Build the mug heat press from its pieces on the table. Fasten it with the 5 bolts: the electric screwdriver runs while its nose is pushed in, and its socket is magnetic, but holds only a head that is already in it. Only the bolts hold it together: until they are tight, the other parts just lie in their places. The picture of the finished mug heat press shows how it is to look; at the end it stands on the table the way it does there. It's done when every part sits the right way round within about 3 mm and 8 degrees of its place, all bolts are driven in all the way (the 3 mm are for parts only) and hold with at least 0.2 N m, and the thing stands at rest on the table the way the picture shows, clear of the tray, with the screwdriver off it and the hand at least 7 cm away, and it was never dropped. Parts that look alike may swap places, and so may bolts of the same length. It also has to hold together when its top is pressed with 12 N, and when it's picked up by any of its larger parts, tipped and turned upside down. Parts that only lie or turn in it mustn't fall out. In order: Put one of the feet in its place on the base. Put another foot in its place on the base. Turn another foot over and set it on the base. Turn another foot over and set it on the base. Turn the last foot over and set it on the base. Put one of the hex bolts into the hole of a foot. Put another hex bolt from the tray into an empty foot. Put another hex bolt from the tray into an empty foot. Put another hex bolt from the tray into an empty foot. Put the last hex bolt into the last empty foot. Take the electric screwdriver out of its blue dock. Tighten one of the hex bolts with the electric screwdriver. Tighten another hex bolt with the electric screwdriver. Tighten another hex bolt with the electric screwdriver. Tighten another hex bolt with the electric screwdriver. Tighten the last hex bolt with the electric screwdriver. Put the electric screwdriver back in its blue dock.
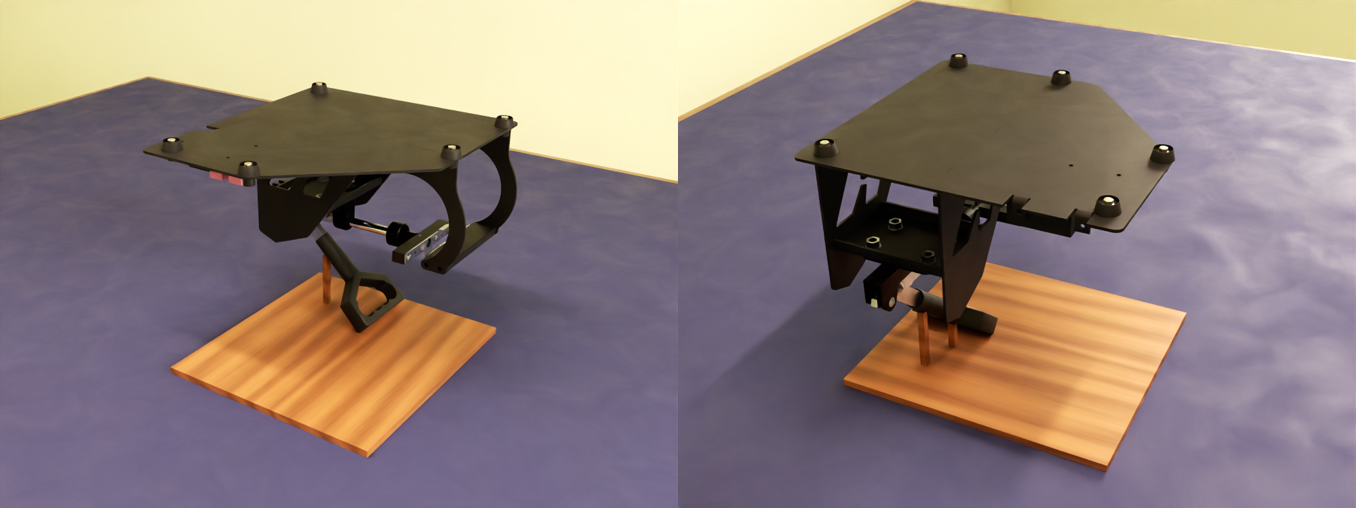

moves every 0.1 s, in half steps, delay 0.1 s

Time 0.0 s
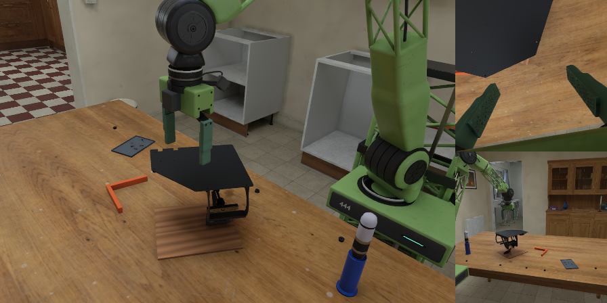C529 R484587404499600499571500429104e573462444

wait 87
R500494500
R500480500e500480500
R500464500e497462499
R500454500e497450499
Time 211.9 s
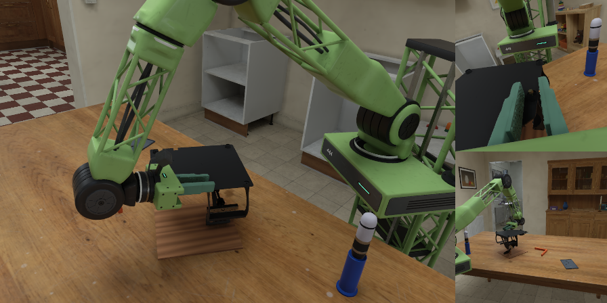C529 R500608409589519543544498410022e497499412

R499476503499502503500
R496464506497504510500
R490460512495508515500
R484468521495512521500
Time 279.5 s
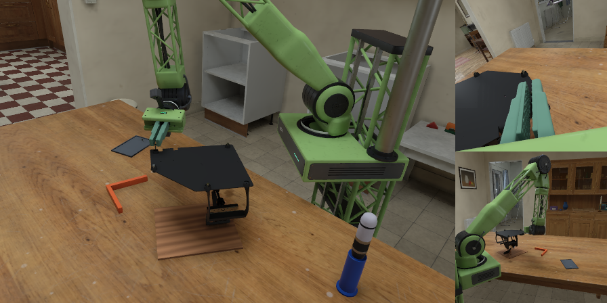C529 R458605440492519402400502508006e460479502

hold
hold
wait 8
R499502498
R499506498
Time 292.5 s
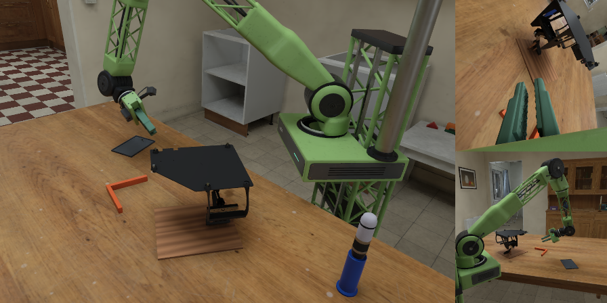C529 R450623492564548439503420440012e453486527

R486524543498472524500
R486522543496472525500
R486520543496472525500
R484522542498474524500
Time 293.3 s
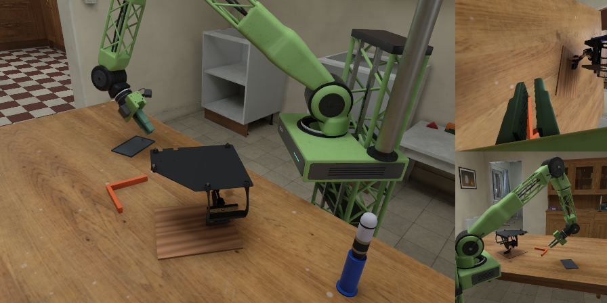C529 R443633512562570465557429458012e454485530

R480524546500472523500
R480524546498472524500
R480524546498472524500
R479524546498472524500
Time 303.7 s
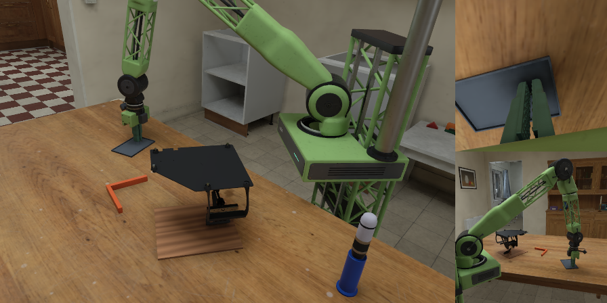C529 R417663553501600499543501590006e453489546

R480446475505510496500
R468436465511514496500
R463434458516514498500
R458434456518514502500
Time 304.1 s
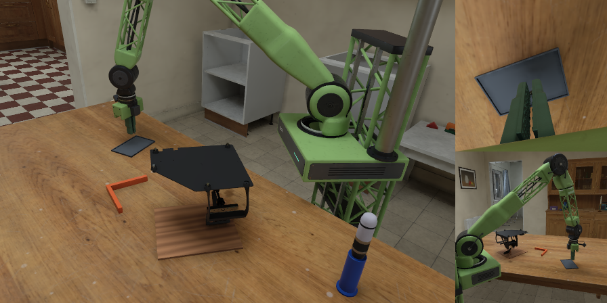C529 R411650546503600506551493586006e458481535

R457432454522514507500
R457430454527514509500
R461428451529514511500
R459430453530514512500
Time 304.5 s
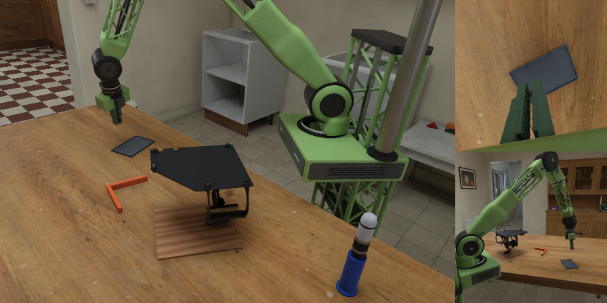C529 R403637537500598522560483578006e462476523

R461432457531514514500
R461434459531514514500
R463434458530514517500
R466436459530512517500
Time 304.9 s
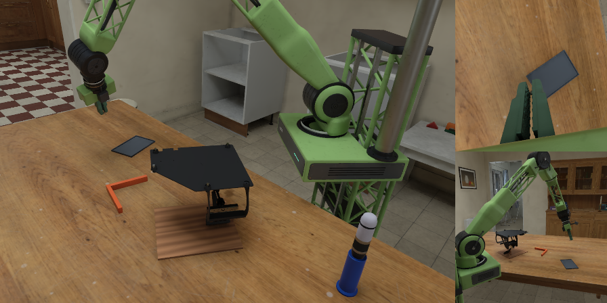C529 R393619527492589546571472565006e467471504

R467440461530512517500
R467444463530512519500
R472446465530510519500
R476450468530510517500
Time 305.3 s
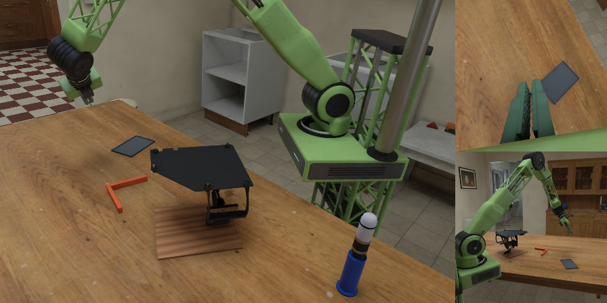C529 R386606519486575565580470552006e469471492

R480458473527510516500
R482468479522508513500
R489480487514504508500
R493490494508502504500
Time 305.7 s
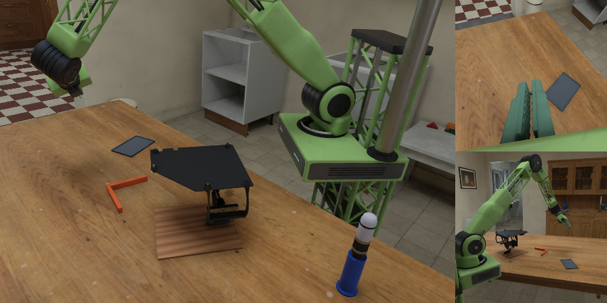C529 R383599514483562577585470543006e468474485

hold
hold
hold
hold
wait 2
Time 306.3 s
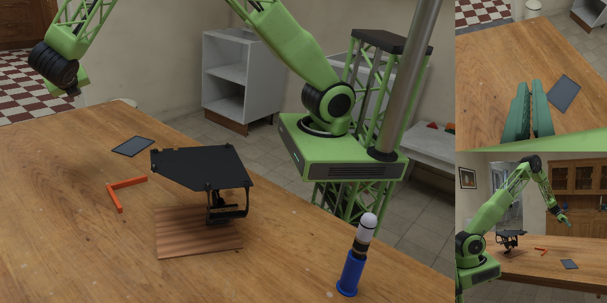C529 R382598514483561578586470542006e468474484

hold
B502499504
B504496510
B506492516
B508489522
B511486529
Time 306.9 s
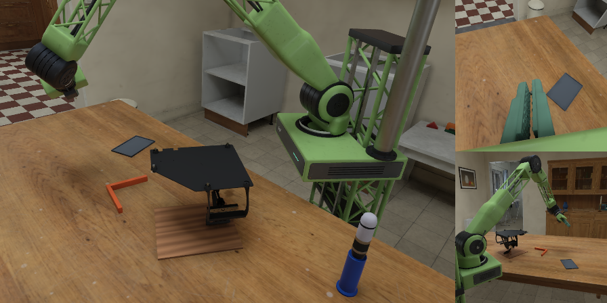C529 R380598508480561577584470545006e467474481

B514483536
B515478541
B517474546
B519470552
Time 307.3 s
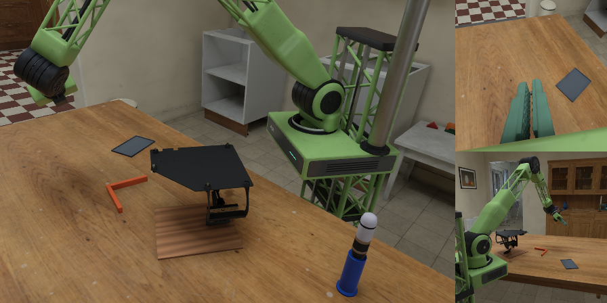C529 R376598490472561574579470554006e465474473

B520466557
B521461561
B520456565
B520451569
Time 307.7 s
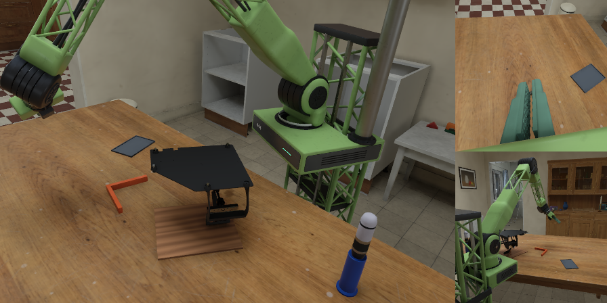C529 R374598465459561568568470567006e464474463

B519446573
B517442576
B514438578
B511435580
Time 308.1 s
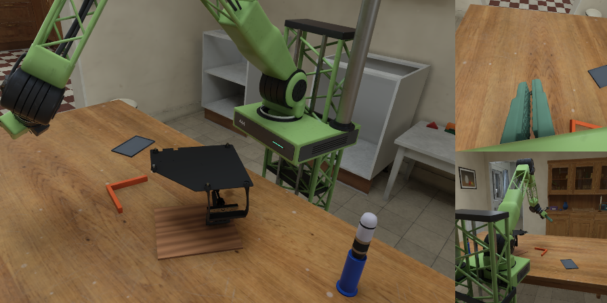C529 R378598438445561557551470581006e467474458

B508433582
B503431582
B498430583
B494430583
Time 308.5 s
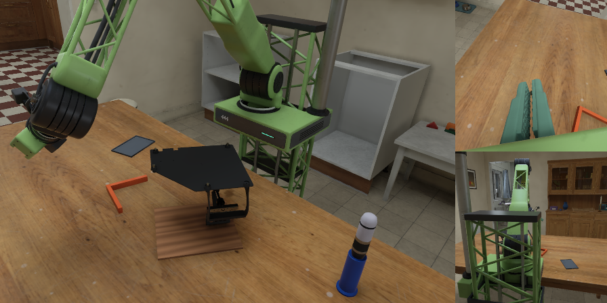C529 R393598417432561542529470591006e474474459

B490432582
B486434581
B482437579
B479441577
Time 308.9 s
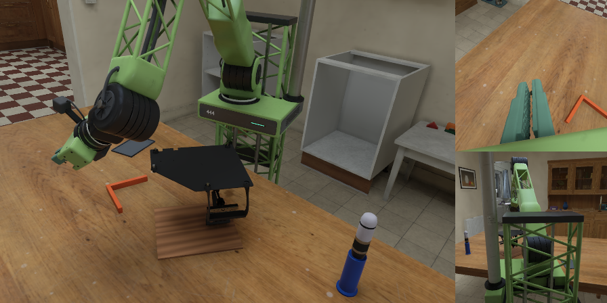C529 R417598406424561524506470595006e486474468

B478445575
B476450572
B474455568
R501498502498500501500 B474460564
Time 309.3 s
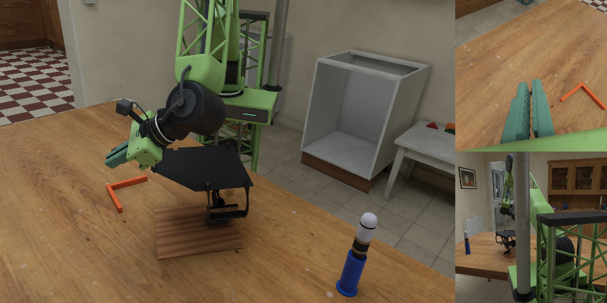C529 R445598406421561506484470594006e499474482

B475465560
B477470555
B478474550
B480478545
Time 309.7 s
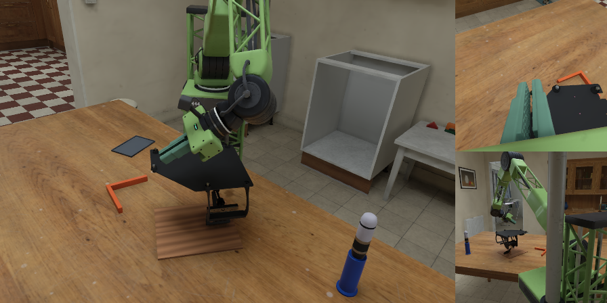C529 R468598412421560493470471591006e508474493

B482482539
B485486533
B488489527
B490492521
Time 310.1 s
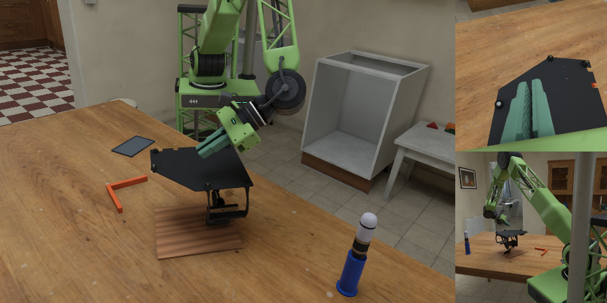C529 R488598419422560482458471586006e518474506

B493495514
B496497508
hold
hold
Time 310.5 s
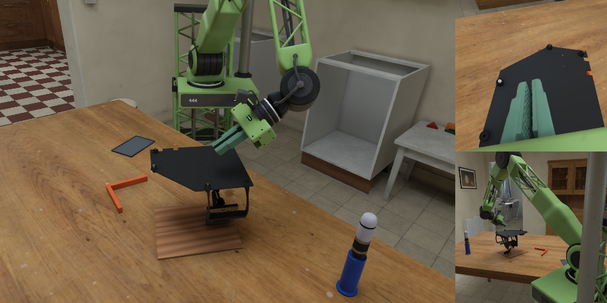C529 R494598422423561480455471584006e520474509

hold
hold
hold
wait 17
R502500499498500501500
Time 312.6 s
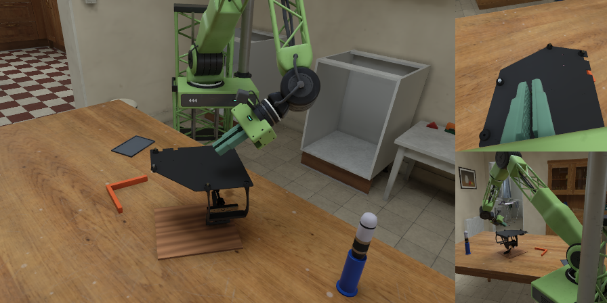C529 R494598422423561480455471584006e520474509

R507500495495500504500
R513502489488500509500
R524504483481498511500
R532506478476498515500
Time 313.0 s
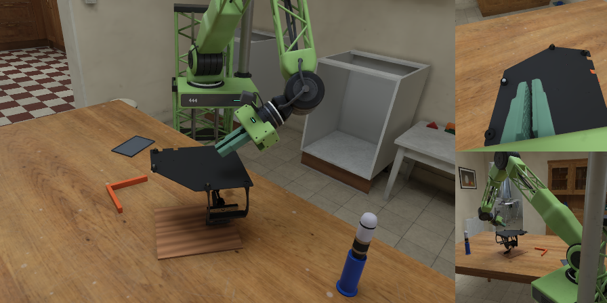C529 R497598420420554474456476586006e524477507

R539506473471500519500
R542510470469498520500
R543508472468498518500
R538508475468498518500
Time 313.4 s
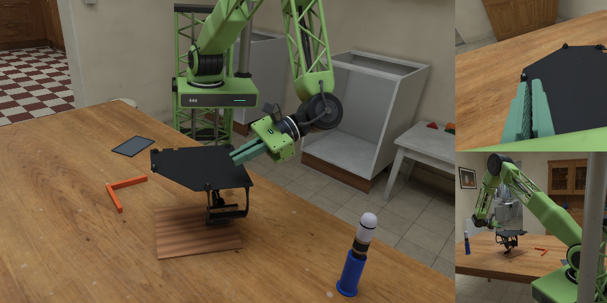C529 R506600414414536464458490590006e534487502

R534508477472498517500
R524512483478498515500
R514520491486498509500
R507522495493498505500
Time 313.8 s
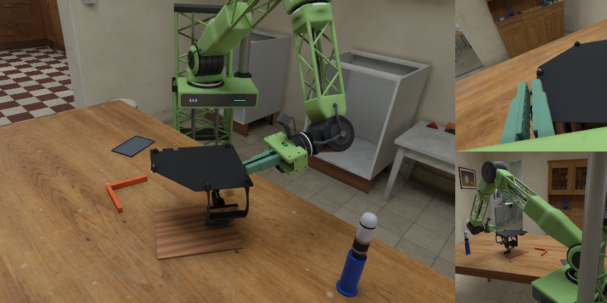C529 R511603410412521458457500590006e540496498

R504516499
R500510500
hold
hold
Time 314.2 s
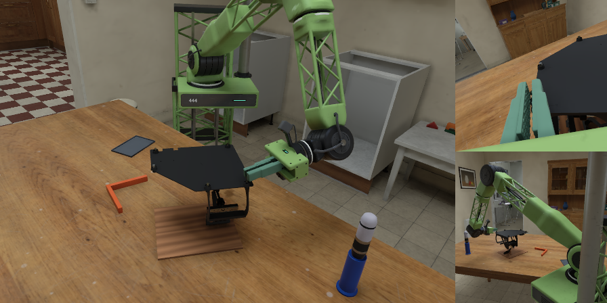C529 R512605410412520457456501590006e541499497

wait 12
R502502499
R502506499
R500508500
R500506500
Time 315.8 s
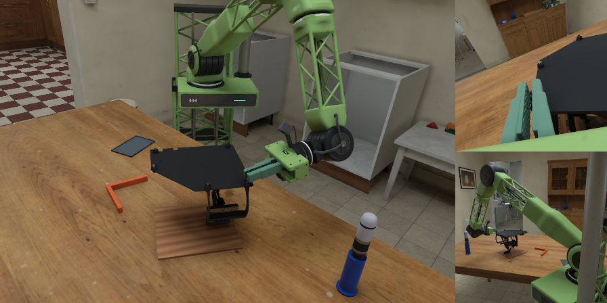C529 R512606410412520457456501590006e542499496

R500508500
hold
R500500500
hold
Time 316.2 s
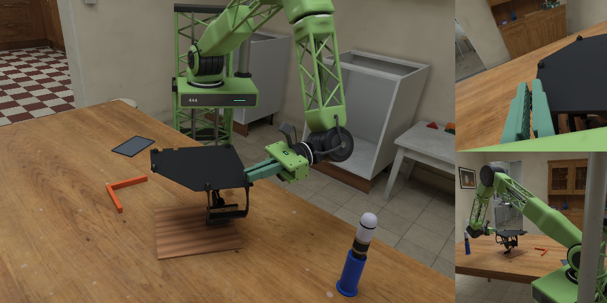C529 R512606410412519457456501590006e542499496

hold
hold
hold
hold
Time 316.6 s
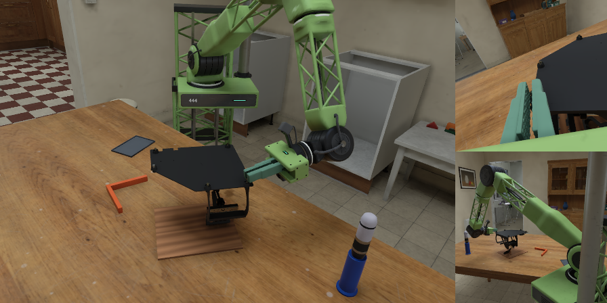C529 R512606410412520457457501590006e542499496

hold
hold
R500498500
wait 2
R497504499
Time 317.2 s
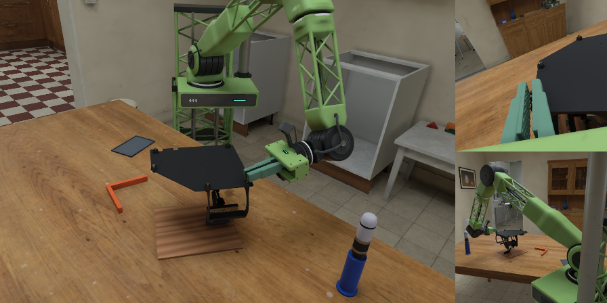C529 R512606410412520457457501590006e541499496

R497506499
R500508500
R502508499
R500504500
